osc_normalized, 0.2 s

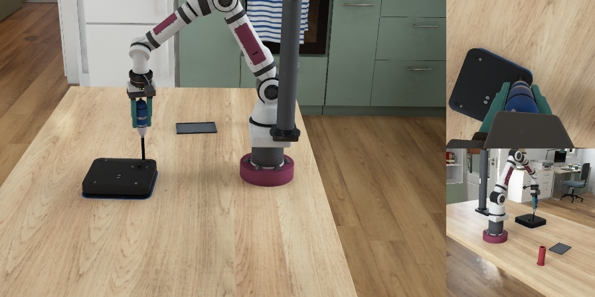R 390 -10 168, 4 -14 -99, -95 -31 0, 33. Camera 144 1802 893, 0 -91 -41, -100 0 1

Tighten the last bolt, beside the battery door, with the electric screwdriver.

[0.000, 0.000, 0.000, 0.000, 0.000, 0.000, 1.00]
